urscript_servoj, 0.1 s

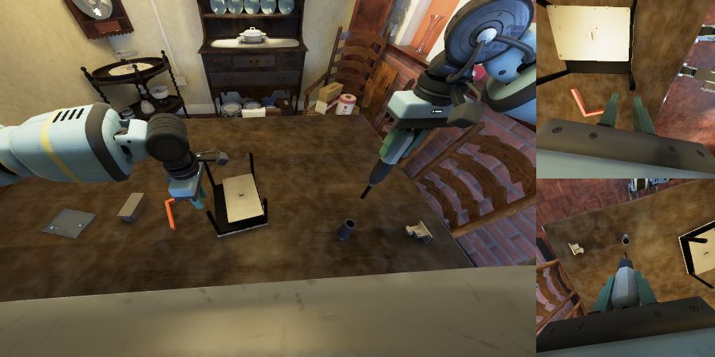R joints 113 59 -76 112 -79 107 -124, 424 -300 370, 0 0 -100, 2 100 0, 33. L joints 111 41 -100 113 89 -82 163, 429 164 214, 0 0 -100, -100 0 0, 24. Torso joints 475. Base. Camera 144 -5 631, 64 -4 -77, -6 -100 0
servoj([1.9803, 1.0279, -1.3206, 1.9515, -1.3848, 1.8663, -2.1660]) # right
rq_move(179) # right
servoj([1.9304, 0.7073, -1.7422, 1.9777, 1.5588, -1.4288, 2.8408]) # left
rq_move(199) # left
set_torso([0.475])
set_base([0.000, 0.000, 0.0000])

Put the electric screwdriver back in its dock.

servoj([1.9463, 1.0533, -1.3266, 2.0078, -1.4015, 1.8337, -2.1437]) # right
rq_move(203) # right
servoj([1.9301, 0.7081, -1.7423, 1.9789, 1.5583, -1.4283, 2.8414]) # left
